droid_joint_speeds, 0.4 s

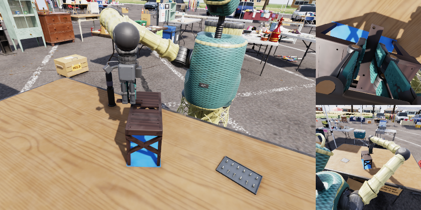R joints 128 39 63 95 -62 -87 -68, 758 -189 225, -1 0 -100, -89 -45 1, 19. Torso joints 430. Base. Camera 1244 162 564, -77 -36 -53, -45 89 5

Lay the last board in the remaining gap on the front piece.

[-0.05, -0.04, 0.02, 0.00, -0.02, 0.03, 0.04, 1.00, 0.001, 0.000, 0.000, 0.000]
